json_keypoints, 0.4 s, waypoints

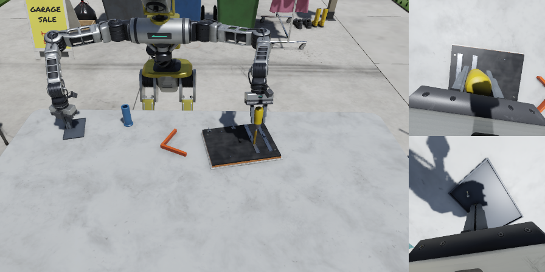R 413 -439 15, 0 0 -100, 21 98 0, 2. L 548 452 166, 37 3 -93, 9 -100 0, 37. Base. Camera 1570 228 978, -75 0 -66, -1 100 0
{"right": {"points": [413.2, -438.5, 135.0, 410.5, -449.5, 15.1, 415.1, -428.2, 15.0]}, "left": {"points": [503.5, 448.2, 277.0, 550.8, 423.7, 165.7, 545.5, 480.7, 165.7]}, "base": [0.0, 0.0, 0.000]}

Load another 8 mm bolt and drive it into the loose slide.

{"right": {"points": [413.0, -438.8, 134.0, 410.7, -448.7, 14.0, 414.9, -429.1, 14.0]}, "left": {"points": [503.2, 446.9, 283.1, 549.4, 427.5, 171.6, 545.0, 474.8, 171.6]}}
